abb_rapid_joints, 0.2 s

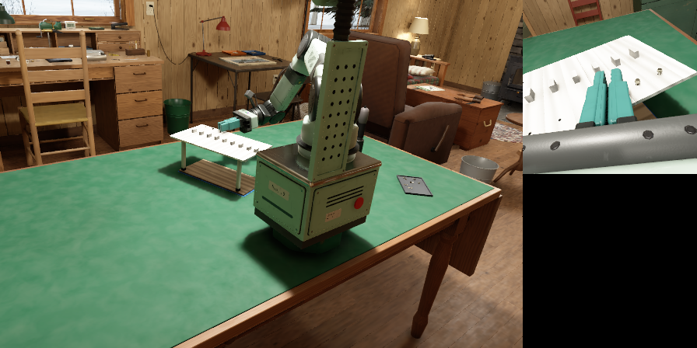R joints 38 74 21 82 51 80 33, 497 -33 917, 4 99 -14, 100 -4 -1, 6. Camera -661 738 1392, 69 -58 -42, -61 -79 8
MoveAbsJ [38.1,73.6,20.7,82.2,50.9,79.7,32.8], vmax, fine, tool0;
g_MoveTo 6.2;

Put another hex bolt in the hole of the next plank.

MoveAbsJ [38.1,73.9,20.7,82.0,50.8,79.6,32.7], vmax, fine, tool0;
g_MoveTo 0.0;
